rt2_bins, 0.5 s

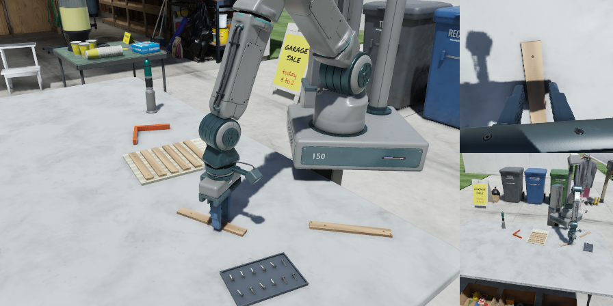R 370 -317 23, 0 0 -100, 90 -44 0, 32. Base. Camera 1093 -253 556, -89 -5 -44, -6 100 0

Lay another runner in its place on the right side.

0 128 128 122 128 128 128 181 128 128 128
